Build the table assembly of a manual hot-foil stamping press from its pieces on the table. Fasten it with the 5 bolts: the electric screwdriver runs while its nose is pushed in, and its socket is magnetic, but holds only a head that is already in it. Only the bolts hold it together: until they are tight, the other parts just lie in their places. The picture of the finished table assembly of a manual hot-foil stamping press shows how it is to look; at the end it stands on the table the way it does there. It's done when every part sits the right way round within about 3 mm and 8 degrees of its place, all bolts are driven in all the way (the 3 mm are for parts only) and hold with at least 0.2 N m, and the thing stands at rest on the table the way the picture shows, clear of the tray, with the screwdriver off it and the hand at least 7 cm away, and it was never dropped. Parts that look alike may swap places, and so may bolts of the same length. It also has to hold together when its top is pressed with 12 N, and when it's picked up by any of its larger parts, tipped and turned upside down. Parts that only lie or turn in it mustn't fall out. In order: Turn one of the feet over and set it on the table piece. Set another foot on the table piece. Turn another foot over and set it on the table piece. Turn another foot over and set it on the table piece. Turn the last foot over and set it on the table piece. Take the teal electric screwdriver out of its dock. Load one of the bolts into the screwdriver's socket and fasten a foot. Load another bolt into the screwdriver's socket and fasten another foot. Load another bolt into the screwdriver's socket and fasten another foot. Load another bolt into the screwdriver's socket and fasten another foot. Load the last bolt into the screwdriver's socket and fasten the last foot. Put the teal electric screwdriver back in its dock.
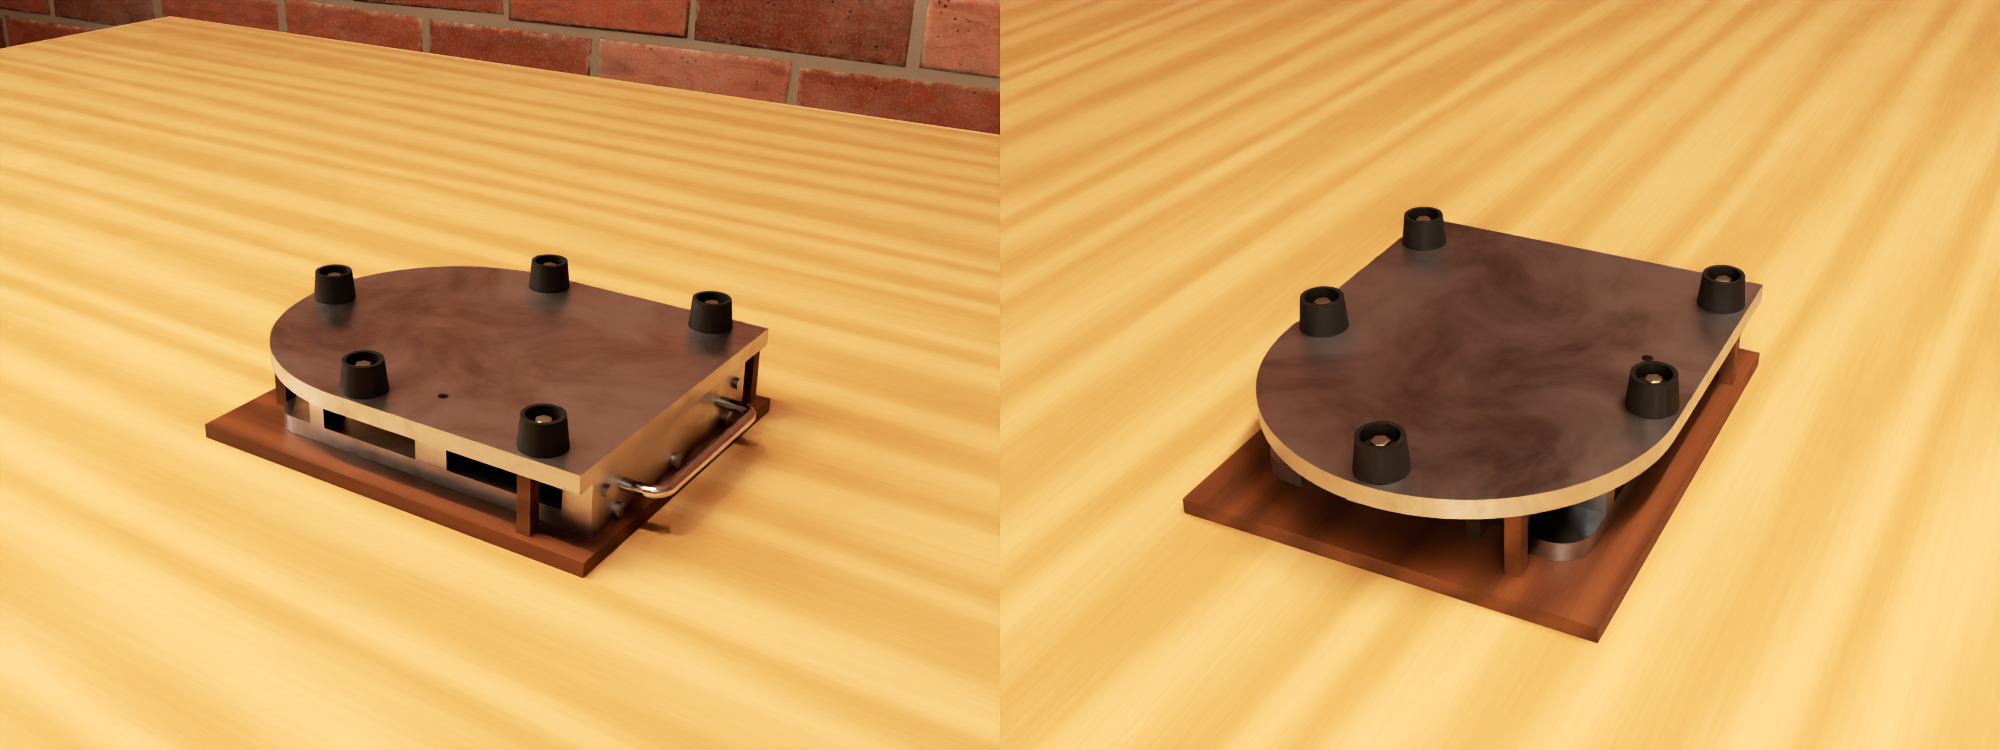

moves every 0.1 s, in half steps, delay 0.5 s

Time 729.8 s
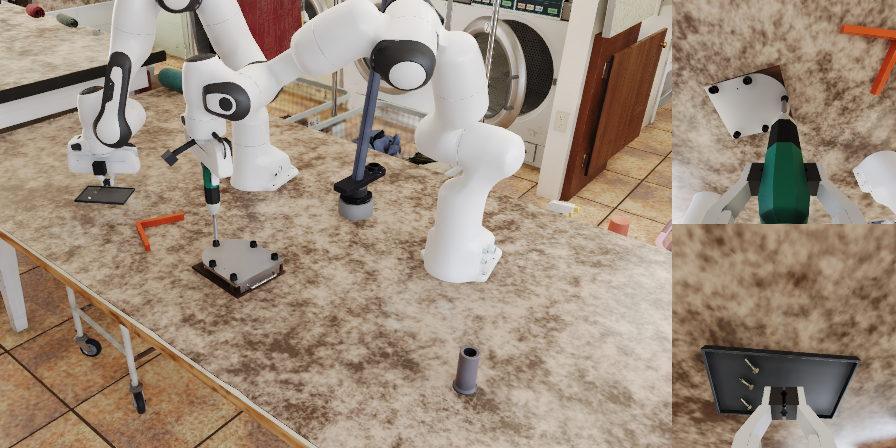C530 R334724688500600500600500500003e397580690 L429675601500600500447500585033e537581569

hold
hold
hold
hold
hold
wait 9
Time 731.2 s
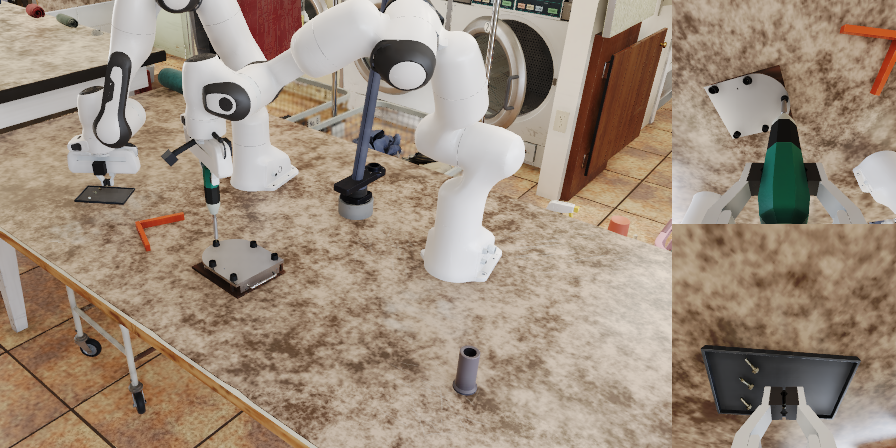C530 R334724688500600500600500500003e397580690 L429675601500600500447500585033e537581569

hold
hold
L500500500
L500496500
L497494501
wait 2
L499498502
L499500502
hold
L500500500
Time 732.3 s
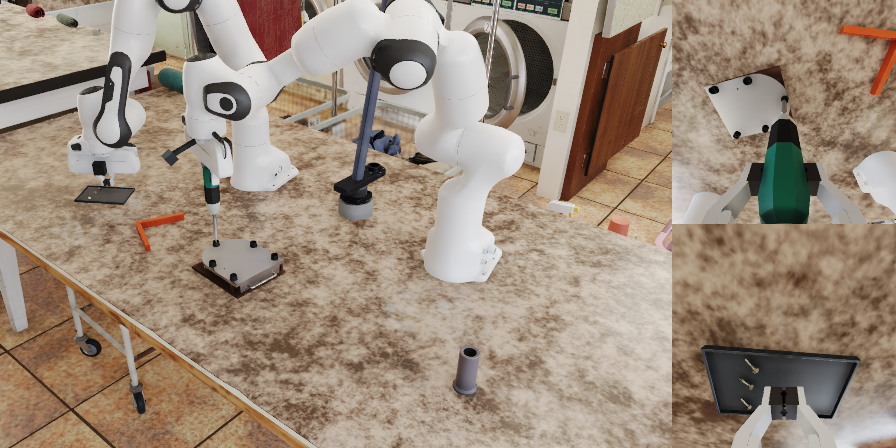C530 R334724688500600500600500500003e397580690 L429674601499600500447500585033e537581569

L500500500
L500502500
hold
hold
hold
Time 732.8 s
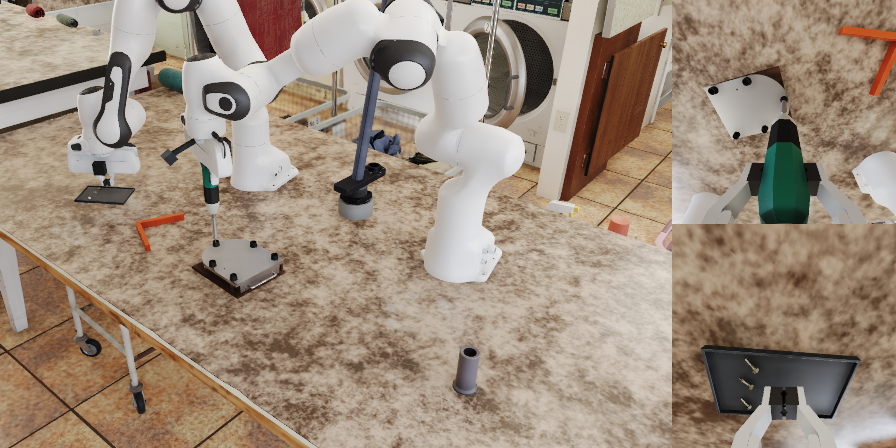C530 R334724688500600500600500500003e397580690 L429675601499600500447500585033e537581569

hold
hold
hold
hold
hold
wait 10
